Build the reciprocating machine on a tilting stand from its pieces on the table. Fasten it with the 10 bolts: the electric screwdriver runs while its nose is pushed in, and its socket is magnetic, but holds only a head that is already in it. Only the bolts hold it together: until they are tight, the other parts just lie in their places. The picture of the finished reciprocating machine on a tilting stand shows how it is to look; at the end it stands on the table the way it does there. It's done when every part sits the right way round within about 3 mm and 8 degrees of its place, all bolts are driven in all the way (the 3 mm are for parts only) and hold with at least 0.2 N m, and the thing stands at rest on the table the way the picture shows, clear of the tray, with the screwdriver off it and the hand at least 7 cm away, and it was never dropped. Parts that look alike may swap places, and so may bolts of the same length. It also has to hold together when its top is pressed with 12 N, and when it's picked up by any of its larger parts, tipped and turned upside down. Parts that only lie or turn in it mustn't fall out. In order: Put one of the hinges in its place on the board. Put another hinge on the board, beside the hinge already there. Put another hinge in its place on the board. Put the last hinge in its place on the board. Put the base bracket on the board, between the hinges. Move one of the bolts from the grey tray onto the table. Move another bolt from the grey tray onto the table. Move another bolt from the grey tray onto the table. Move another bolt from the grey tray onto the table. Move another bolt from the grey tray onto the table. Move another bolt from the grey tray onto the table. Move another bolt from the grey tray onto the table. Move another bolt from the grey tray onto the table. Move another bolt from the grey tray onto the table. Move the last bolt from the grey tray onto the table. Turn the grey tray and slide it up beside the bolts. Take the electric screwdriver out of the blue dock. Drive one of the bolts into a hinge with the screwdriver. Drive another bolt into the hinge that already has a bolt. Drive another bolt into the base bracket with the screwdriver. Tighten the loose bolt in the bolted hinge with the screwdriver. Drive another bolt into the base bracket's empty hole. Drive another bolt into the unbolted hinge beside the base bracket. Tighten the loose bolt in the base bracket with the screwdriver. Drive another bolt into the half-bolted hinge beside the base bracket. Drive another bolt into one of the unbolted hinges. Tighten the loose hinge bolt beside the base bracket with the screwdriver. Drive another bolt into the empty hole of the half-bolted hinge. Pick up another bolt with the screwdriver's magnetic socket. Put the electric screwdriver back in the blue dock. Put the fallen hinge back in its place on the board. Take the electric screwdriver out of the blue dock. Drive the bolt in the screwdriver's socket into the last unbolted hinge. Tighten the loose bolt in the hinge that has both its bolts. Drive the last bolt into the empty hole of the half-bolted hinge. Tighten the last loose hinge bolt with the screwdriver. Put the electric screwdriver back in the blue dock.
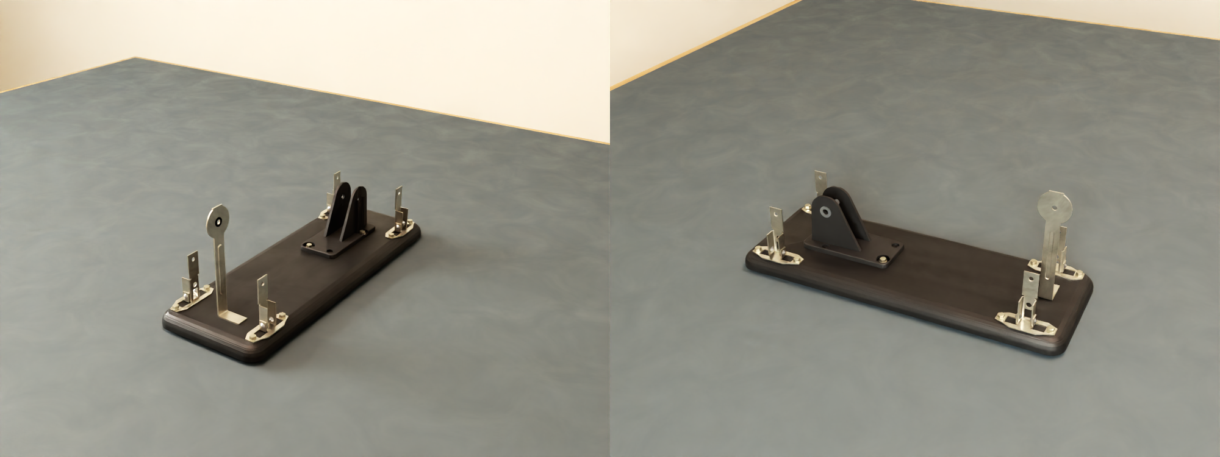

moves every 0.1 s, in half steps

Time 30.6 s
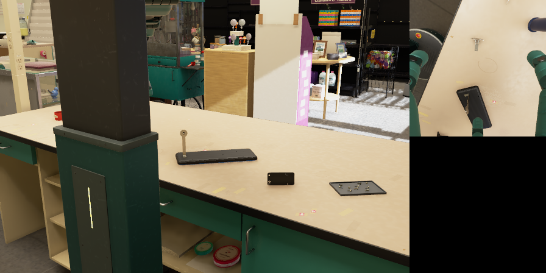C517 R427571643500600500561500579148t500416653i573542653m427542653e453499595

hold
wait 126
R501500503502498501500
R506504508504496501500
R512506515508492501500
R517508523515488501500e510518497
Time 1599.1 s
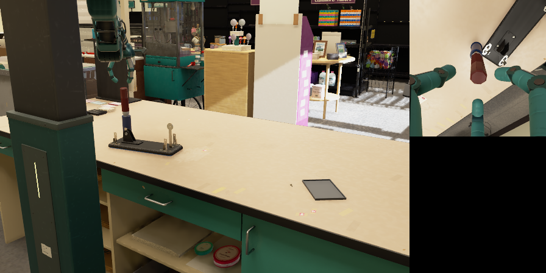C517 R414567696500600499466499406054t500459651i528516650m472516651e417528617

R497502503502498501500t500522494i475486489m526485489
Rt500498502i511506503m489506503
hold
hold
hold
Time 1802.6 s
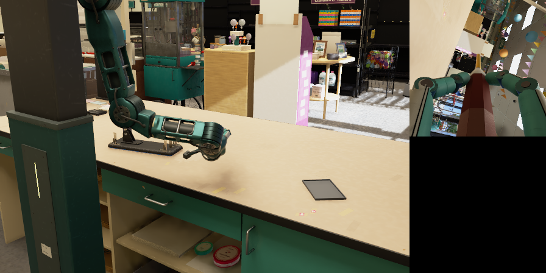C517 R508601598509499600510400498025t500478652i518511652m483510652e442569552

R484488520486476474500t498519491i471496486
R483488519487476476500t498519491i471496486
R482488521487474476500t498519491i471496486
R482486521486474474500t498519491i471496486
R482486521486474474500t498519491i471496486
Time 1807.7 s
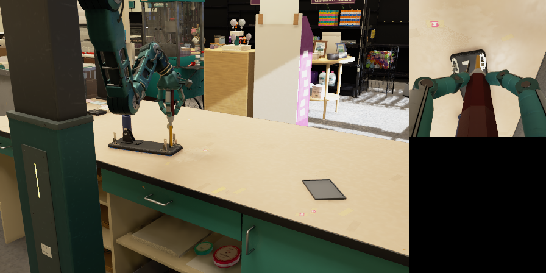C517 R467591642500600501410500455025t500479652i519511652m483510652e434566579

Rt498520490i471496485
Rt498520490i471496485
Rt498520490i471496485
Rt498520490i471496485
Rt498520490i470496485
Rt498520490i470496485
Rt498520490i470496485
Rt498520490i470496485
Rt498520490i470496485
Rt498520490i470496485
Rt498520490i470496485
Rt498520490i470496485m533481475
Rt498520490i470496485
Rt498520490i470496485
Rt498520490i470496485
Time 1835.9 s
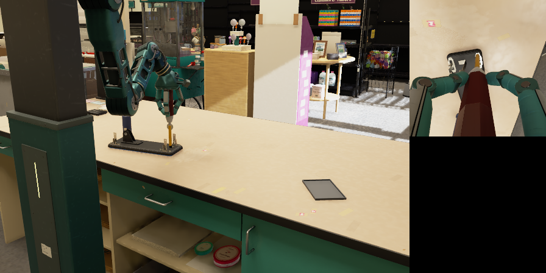C517 R465590640500600501410500455024t500477652i518511652m486508652e434567578

R497454501t499529484m524478481
R485442512500494500500t499529484i475485484m524478481
R468446525499486502500t499529484m524478481
R457488531499482502500t499529484i475485484m524478481
R458534530502484501500t499529484i475485484m524478481
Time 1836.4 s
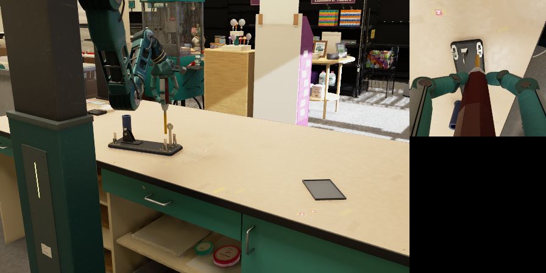C517 R459580644499600501414500448024t500477652i518511652m486508652e434564585

R475554517502490501500t499529484i475485484m524478481
R492548506t499529484i475485484m523478481
R500528500t499529484i475485484m523478481
Rt499529484i475484484m523478481
R500498500500500500500t499529484i475484484m523478481
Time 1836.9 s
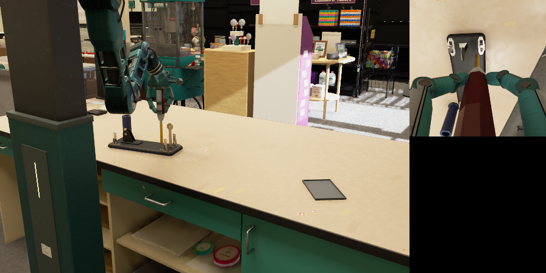C517 R456590647499600501417500445024t500477652i518511652m486508652e432566581

Rt499529483i476484484m523478481
Rt499529483i476484484m523478481
Rt499529484i476484484m523478482
Rt499529484i476484484m523478482
Rt499529484i476484484m523478482
Rt499529484i476484484m523478482
Rt499529484i476484484m523478482
Rt499529484i476484484m522478482
Rt499529484i476483484m522478482
Rt499529484i476483484m522478482
Rt499529484i476483484m522478482
Rt499529484i476483484m522478482
Rt499529484i476483484m522478482
Rt499529484i476483484m522478482
Ri477483484m522478482
Ri477483484m522478482
Ri477483484m522478482
Ri477483484m522478482
Ri477483484m521478482
Ri477482484m521477482
Ri477482484m521477482
Ri477482484m521477482
Rt499529484i477482484m521477483
Rt499529484i477482484m521477483
Ri477482484m521477483
Ri477482484m521477483
Ri477482484m521477483
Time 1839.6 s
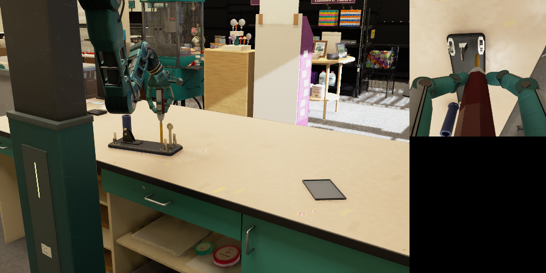C517 R456590647499600501417499445024t500477652i518511652m485508652e432566581

Ri477482484m521477483
Ri477482484m520477483
Ri478482484m520477483
Ri478481484m520477483
Ri478481484m520477483
Ri478481484m520477483
Ri478481484m520477483
Ri478481484m520477483
Ri478481484m520477483
Ri478481484m520477483
Ri478481484m520477483
Ri478481485m519477484
Ri478481485m519477484
Ri478481484m519477484
Ri478481484m519477484
Ri478481484m519477484
Ri479480484m519477484
Ri479480484m519477484
Ri479480484m519477484
Ri479480484m519477484
Ri479480484m519477484
Ri479480484m518477484
Ri479480484m518477484
Ri479480484m518477484
Ri479480484m518477484
Ri479480484m518477484
Ri479480484m518477484
R499500497i479479485m518477485
R495508490i479479485m518477485
R491516484i479479484m518477485
R494516487i479479484m518477485
R498512495i479479484m518477485
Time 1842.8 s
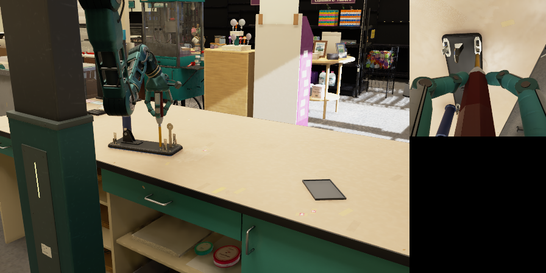C517 R455593644499600501417499445024t500477652i518510652m485508652e431567577

R500506500i479479484m518477485
Ri480479484m518477485
Ri480479484m518477485
Rt500529483i480479484m518477485
Ri480479484m518478485
Ri480479484m518478485
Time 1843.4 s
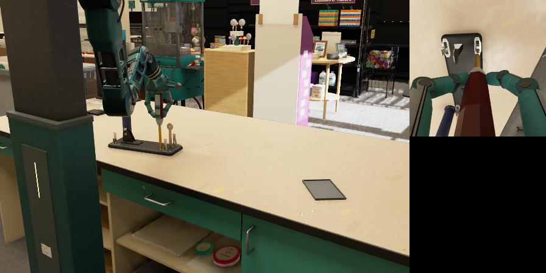C517 R455594644499600501417499445024t500477652i518510652m485508652e431567577

Ri480478484m518478485
Ri480478484m518478485
Ri480478484m518478485
Ri480478484m518478485
Ri480478484m518478485
Ri480478484m517478485
Ri480478484m517478485
Ri480478484m517478485
Ri480478484m517478485
Ri480478484m517478485
Ri480477484m517478486
R500500500i480477484m517478486
R498504499i480477484m517478486
R499506497i481477484m517478486
R501506498i481477484m517478486
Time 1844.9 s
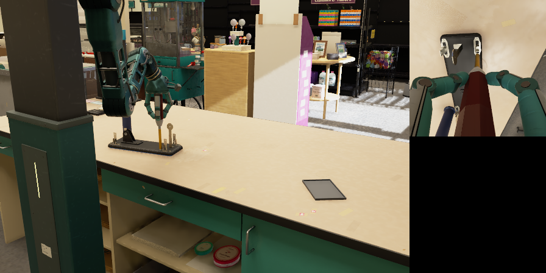C517 R455595644499600501417499445024t500477652i518510652m485508652e431567576

R502506501i481477484m517478486
R500510500i481477484m517478486
R500512500i481477484m517478486
R500510500i481477484m517478486
R499510502i481477484m517478486
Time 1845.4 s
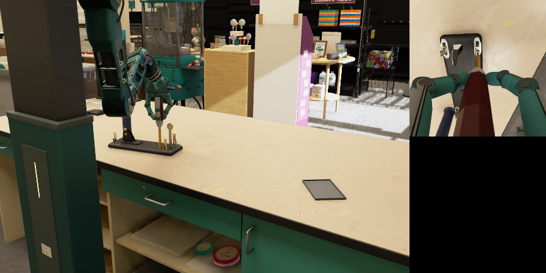C517 R455596644499600501417500445024t500477651i518510651m485508652e431567576

Ri481477484m517478486
Ri481477484m517478486
Ri481476485m517478487
R498506499i481476485m517478487
R499506497i481476485m517478487
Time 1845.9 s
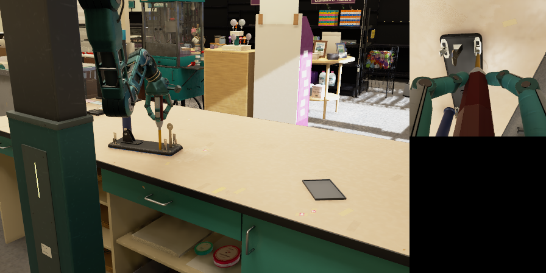C517 R455597645499600501417500445024t500477651i518510651m485508652e430567576

Ri481476484m517479486
Ri481476484m517479486
R501506498i481476485m517479487
Ri481476485m516479487
R503504499i481476485m516479487
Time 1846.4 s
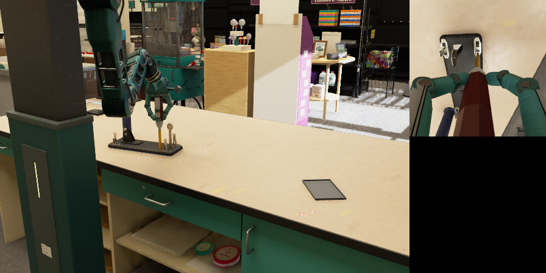C517 R455597644499600502417500445024t500477651i518510651m485509652e430568575

R502504501i481476485m517479487
Ri481476485m517479487
R500506500i481476485m517479487
R498506499i481476485m516479487
R498506499500506500500i481476485m516479487
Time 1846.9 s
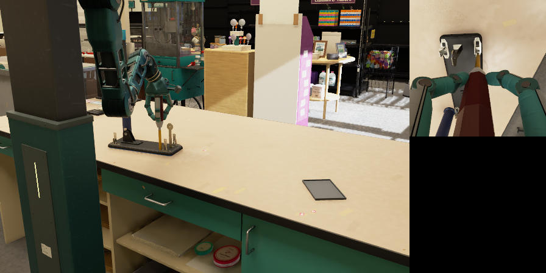C517 R455597644499600501417500445024t500477651i518510651m485509652e430568576

R500508500500512500500i481476485m516479487
R502508501500516500500i481476485m517478487
R499508502498516499500i481476485m516478487
R499508502498514499500i481476485m517478487
R500510500500514500500i481476485m517478487
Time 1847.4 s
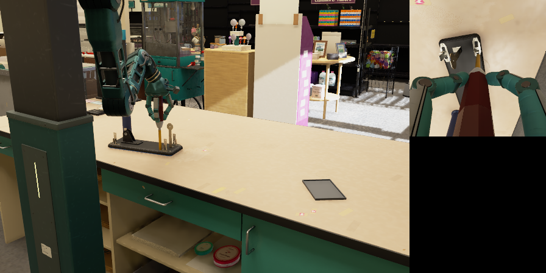C517 R455597645499600502410500456024t500477651i518511651m485509652e430567577

R500510500500514500500i481476485m517478487
R500508500500516500500i481476485m516478487
R500508500500516500500i481476485m517478487
R502508501498514499500i481476485m516478487
Ri481476485m517478487
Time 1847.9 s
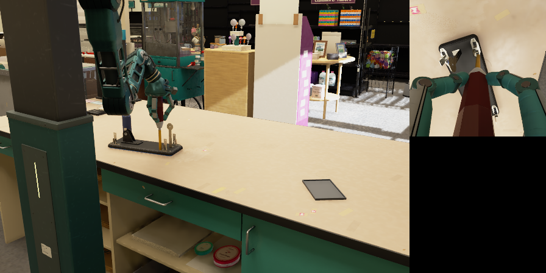C517 R455597645499600502405500468024t500477651i518511651m485509652e430567579

R500508500i481476485m517478487
Ri481476485m517478487
Ri481476485m516478487
Ri481476485m516478487
Ri481476485m516478487
Ri481476485m516478487
Ri481476485m516478486
Ri481476485m516478486
Ri481476485m516478487
Ri481476485m516478487
Ri481476485m516478487
Ri481476485m516478487
Ri481476485m516478487
Ri481476485m516478487
Ri481476485m516478487
Ri481476485m516478487
Ri481476485m516478487
Ri481476485m516478487
Ri481476485m516478487
Ri481476485m516478487
Ri481476485m516478487
R500498500i481476485m516478487
R500484500i481476485m516478487
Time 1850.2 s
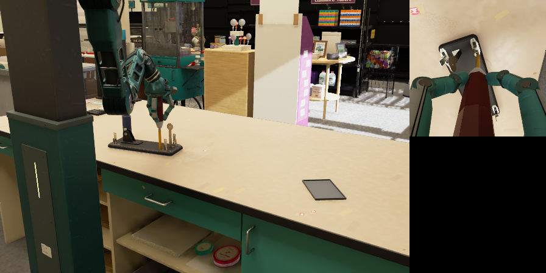C517 R455597645499600501405500468024t500477651i518510651m485509652e430567579

R501472498i481476485m516478487
R502462501502500501500i481476484m516478486
R501468498i481476485m516478486
Ri481476485m516478486
Ri481476485m516478486
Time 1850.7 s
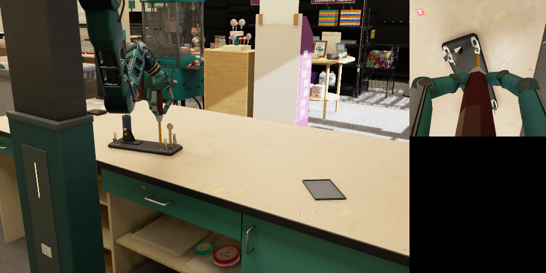C517 R455590645499600502405500468024t500477651i518511651m485509652e431566582

Ri481476484m516478486
Ri481476484m516478486
Ri481476485m516478486
Ri481476485m516478486
Ri481476485m516478486
Ri481476485m516478486
Ri481476485m516478486
Ri481476485m516478486
Ri481476485m516478486
Ri481476485m516478486
Ri481476485m516478486
Ri481476484m516478486
Ri481476484m516478486
Ri481476485m516478486
Ri481476485m516478486
Ri481476485m516478486
Ri481476484m516478486
Ri481476484m516478486
Ri481476484m516478486
Ri481476485m516478486
Ri481476485m516478486
Ri481476484m516478486
Ri481476484m516478486
Ri481476484m516478486
Ri481476484m516478486
Ri481476484m516478486
Ri481476484m516478486
Ri481476484m516478486
Ri481476484m516478486
Ri481476484m516478486
Ri481476484m516478486
Ri481476484m516478486
Ri481476484m516478486
Ri481476484m516478486
Ri481476484m516478486
Ri481476484m516478486
Ri481476484m516478486
Ri481476484m516478486
Ri481476484m516478486
Ri481476484m516478486
Ri481476484m516478486
Ri481476484m516478486
Ri481476484m516478486
Ri481476484m516478486
Ri481476484m516478486
Ri481476484m516478486
Ri481476484m516478486
Ri481476484m516478486
Ri481476484m516478486
Ri481476484m516478486
Ri481476484m516478486
Ri481476484m516478486
Ri481476484m516478486
Ri481476484m516478486
Ri481476484m516478486
Ri481476484m516478486
Ri481476484m516478486
Rt500528484i481476484m516477486
Ri481476484m516477486
Ri481476484m516477486
Ri481476484m516477486
Ri481476484m516477486
Ri481476484m516477486
Ri481476484m516477486
Ri480476484m516477486
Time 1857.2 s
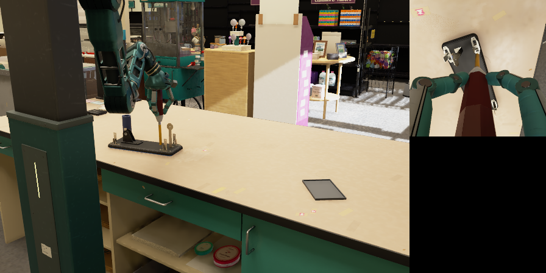C517 R455591645499600502405499468024t500477651i518511651m485509652e431566581

R499494502i480476484m516477486
R493480508i480476484m516477486
R485466518i480476484m516477486
R468460542500498500500i480476484m516477486
R450462563500496500500i480476484m516477486
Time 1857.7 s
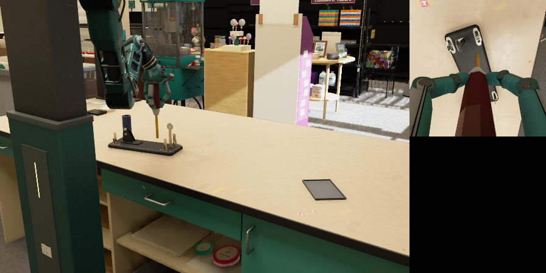C517 R450584651499600502406500467024t500477651i518511651m485509652e430564588

R441464577500494500500i480476484m516477486
R438464580i480476484m516477486
R438462578500496500500i480476484m516477486
R437462575500494500500i480476484m516477486
R437462575i480476484m516477486
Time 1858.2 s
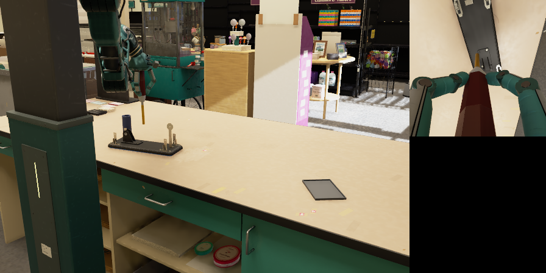C517 R435576670499600501407500463024t500477651i518511651m485509652e423553607

R437460575502496501500i480476484m516477486
R438460578502494501500i480476484m516477486
R438462578502494501500i480476484m516477486
R442464573502496501500i480476484m516477486
R448468564502496501500i480476484m516477486
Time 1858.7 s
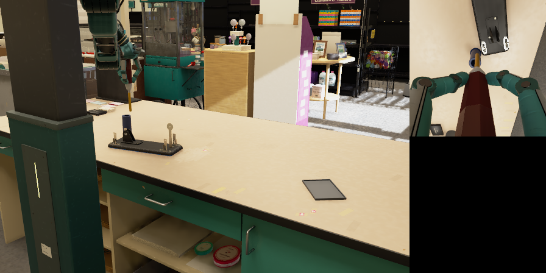C517 R417566692499600501409499459024t500477651i518511651m485509652e414535623

R463484544i480476484m516477486
R479504524502498501500i480476484m516477486
R492510510i480476484m516477486
Ri480476484m516477486
Ri480476484m516477486
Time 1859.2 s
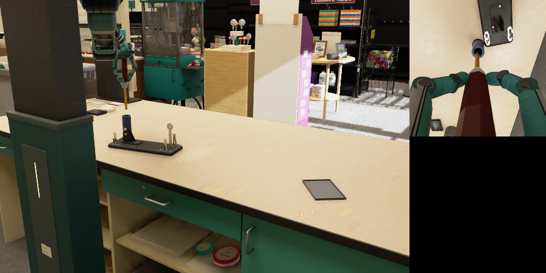C517 R413566697499600502410500457024t500477651i518510651m485509652e411528627

Ri480476484m516477486
Ri480476484m516477486
Ri480476484m516477486
Ri480476484m516477486
Ri480476484m516477486
Ri480476484m516477486
Ri480476484m516477486
Ri480476484m516477486
Ri480476484m516477486
Ri480476484m516477486
Ri480476484m516477486
Ri480476484m516477486
Ri480476484m516477486
Ri480476484m516477486
Ri480476484m516477486
Ri480476484m516477486
Ri480476484m516477486
Ri480476484m516477486
Ri480476484m516477486
Ri480476484m516477486
Ri480476484m516477486
Ri480476484m516477486
Ri480476484m516477486
Ri480476484m516477486
Ri480476484m516477486
Ri480476484m516477486
Ri480476484m516477486
Ri480476484m516477486
Ri480476484m516477486
Ri480476484m516477486
Ri480476484m516477486
Ri480476484m515477486
Ri480476484m515477486
Ri480476484m515477486
Ri480476484m516477486
Ri480476484m515477486
Ri480476484m515477486
Ri480476484m515477486
Ri480476484m515477486
Ri480476484m515477486
Ri480476484m515477486
Rt501528484i480476484m515477486
Rt501528484i480476484m515477486
Rt501528484i480476484m515477486
Rt501528484i480476484m515477486
Rt501528484i480476484m515477486
Rt501528484i480476484m515477486
Rt501528484i480476484m515477486
Rt501528484i480476484m515477486
Rt501528484i480476484m515477486
Rt501528484i480476484m515477486
Rt501528484i480476484m515477486
R500510500t501528484i480476484m515477486
R500528500499500502500t501528484i480476484m515477486
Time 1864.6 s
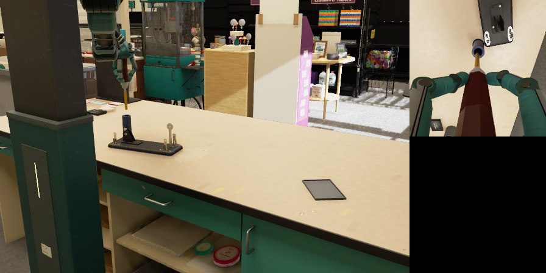C517 R413567697499600502410500457024t500477651i518510651m485509652e411528627

R501548498t501528484i480476484m515477486
R501560498501500503500t501528484i480476484m515477486
R501568498t501528484i480476484m515477486
R499570497t501528484i480477484m515477486
R499568497t501528484i480477484m515477486
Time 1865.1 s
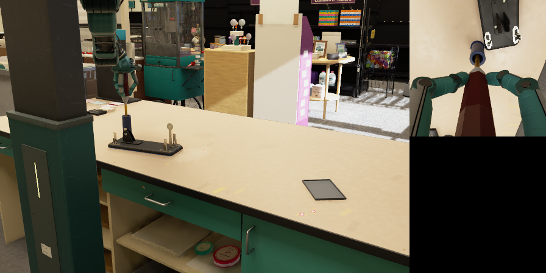C517 R413582697497600501410498457024t500477651i518510651m485509652e412532625

R498566499t501528484i480477484m515477486
R500558500t501528484i480476484m515477486
R500548500t501528484i480477484m515477486
R500530500t501528484i480477484m515477486
Rt501528484i480477484m515477486
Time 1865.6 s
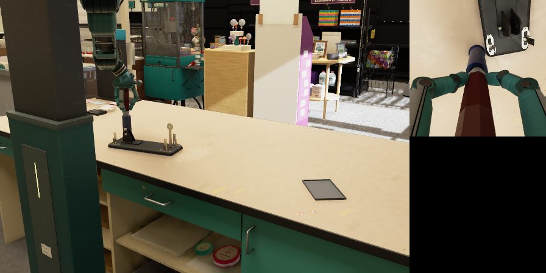C517 R412598697497600501410498457024t500477651i518510651m485509652e412532625

R500498500t501528484i480477484m515477486
Rt501528484i480476484m515477486
Rt501528484i480476484m515477486
Rt501528484i480477484m515477486
Rt501528484i480476484m515477486
Rt501528484i480476484m515477486
Rt501528484i480477484m515477486
R500500500t501528484i480477484m515477486
R500504500t501528484i480477484m515477486
R500508500t501528484i479476484m515477486
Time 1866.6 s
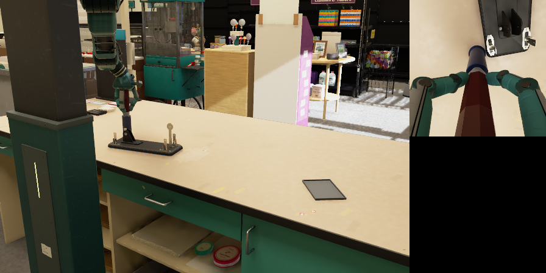C517 R412599697497600502410498457024t500477651i518511651m485509652e412532625

R500510500t501528484i479476484m515477486
R500498500t501528484i479476484m515477486
Rt501528484i479476483m515477486
Rt501528485i480477484m515477486
Rt501528485i479477484m515477486
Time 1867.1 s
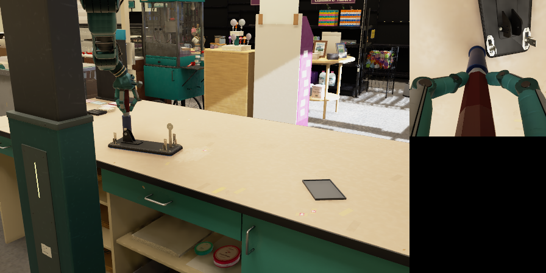C517 R413600697497600501410498457024t500477651i518510651m485509652e412532625

Rt501528484i479476483m515477486
Rt501528484i479477483m515477486
Rt501528485i479477484m515477486
Rt501528485i479477484m515477486
Rt501528484i479477483m515477486
Rt501528484i479477483m515477486
R499500502t500516492i487488492m510488493
Rt500502500i499499500m501499500
Rt500499500i501500500m499500500
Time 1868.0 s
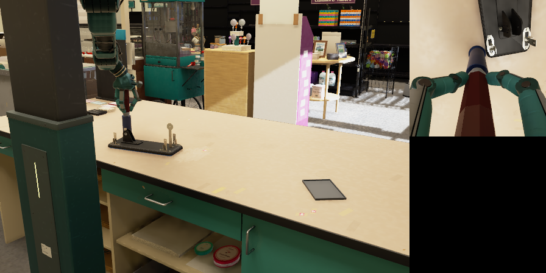C517 R413600697497600502410498457025t500477651i518511652m485509652e412532625

Rt500499500i501501500m499501500
R500502500t500499499i501501499m498501499
Rt500498500i502501500
Rt500492500i507504500m490506500
Rt500485500i513508500m485509500
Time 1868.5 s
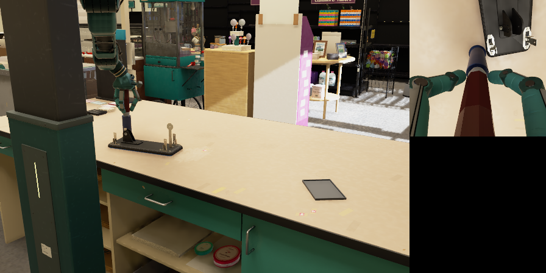C517 R412599697497600502410498457039t500470652i524514652m479512652e412532625

Ri512507501m485509501
Rt500494500
hold
hold
R500490500
